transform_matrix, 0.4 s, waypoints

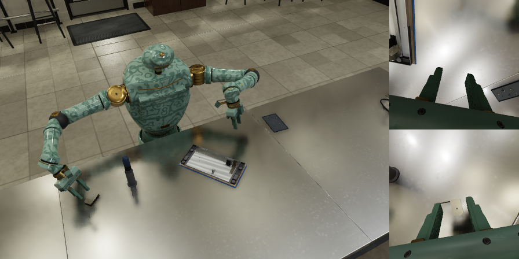R 552 -529 88, 40 39 -83, 70 -72 0, 41. L 509 303 153, 19 15 -97, -61 79 1, 40. Base. Camera 1470 -355 1192, -67 29 -68, 41 91 -2
right matrix: 0.595 0.697 0.399 0.552 0.581 -0.717 0.386 -0.529 0.555 0.002 -0.832 0.088; gripper: 0.041
left matrix: -0.767 -0.613 0.190 0.509 -0.593 0.790 0.154 0.303 -0.245 0.006 -0.970 0.153; gripper: 0.040
base: 0.000 0.000 0.000

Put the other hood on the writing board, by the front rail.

right matrix: 0.591 0.703 0.394 0.553 0.586 -0.711 0.389 -0.526 0.554 0.001 -0.832 0.040; gripper: 0.033
left matrix: -0.766 -0.612 0.194 0.509 -0.593 0.791 0.154 0.303 -0.248 0.003 -0.969 0.152
